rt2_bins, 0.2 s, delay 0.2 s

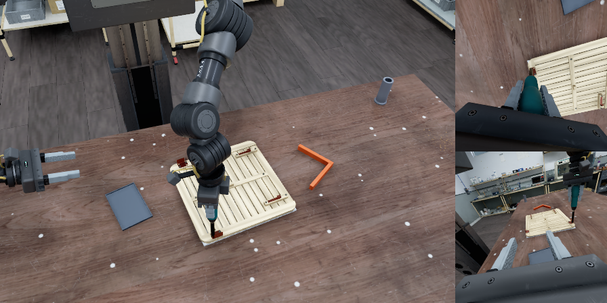R 430 -252 218, -8 97 -23, 100 9 1, 59. L 641 62 172, 0 0 -100, -92 40 0, 34. Base. Camera 1189 -86 1007, -63 22 -74, 32 95 1

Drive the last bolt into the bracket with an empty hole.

0 128 128 128 128 128 128 117 128 128 127 128 128 128 254 128 128 128
